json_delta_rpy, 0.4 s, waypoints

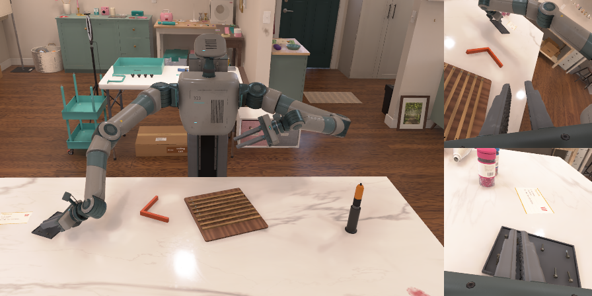R 694 -649 788, -25 -84 -48, -96 26 4, 6. L 449 120 1028, -1 -91 -42, -70 -29 65, 24. Base. Camera 1974 -41 1775, -89 5 -45, 5 100 3

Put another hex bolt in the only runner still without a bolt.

{"right": {"position": {"x": 25.1, "y": 67.1, "z": 18.9}, "rotation": {"roll": 13.5, "pitch": 15.4, "yaw": 13.9}, "grip": 0.00}, "left": {"position": {"x": 0.0, "y": 0.1, "z": -0.1}, "rotation": {"roll": -0.1, "pitch": 0.0, "yaw": 0.0}}, "base": {"forward": 0.0, "left": -0.1, "turn_left": 0.0}}
